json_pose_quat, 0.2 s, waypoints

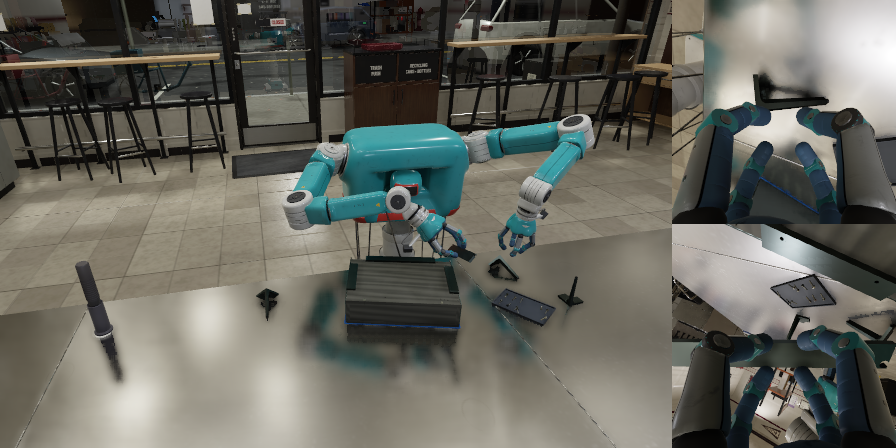R 515 27 180, 35 71 -61, -80 57 20, 31, tips 0 -22 121, 24 0 122, 0 22 122, -22 0 122. L 400 262 95, -18 -7 -98, 39 91 -14, 34, tips 0 24 123, 24 0 123, 0 -23 123, -24 0 123. Base. Camera 1515 -421 793, -89 10 -45, 13 99 -3
{"right": {"position": [0.515, 0.027, 0.180], "rotation": [0.342, -0.369, 0.818, 0.279], "gripper": 0.031, "thumb": [0.000, -0.022, 0.121], "index": [0.024, 0.000, 0.122], "middle": [0.000, 0.022, 0.122], "ring": [-0.022, 0.000, 0.122]}, "left": {"position": [0.400, 0.262, 0.095], "rotation": [0.084, -0.206, -0.974, 0.053], "gripper": 0.034, "thumb": [0.000, 0.024, 0.123], "index": [0.024, 0.000, 0.123], "middle": [0.000, -0.023, 0.123], "ring": [-0.024, 0.000, 0.123]}, "base": [0.000, 0.000, 0.000]}

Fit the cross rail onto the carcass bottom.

{"right": {"position": [0.527, -0.003, 0.169], "rotation": [0.243, -0.231, 0.902, 0.274], "gripper": 0.016, "thumb": [0.000, -0.013, 0.117], "index": [0.005, 0.000, 0.113], "middle": [0.000, 0.004, 0.113], "ring": [-0.004, 0.000, 0.113]}, "left": {"position": [0.400, 0.262, 0.094], "rotation": [0.086, -0.205, -0.973, 0.057], "index": [0.025, 0.000, 0.123], "middle": [0.000, -0.024, 0.123]}, "base": [-0.001, 0.000, -0.001]}
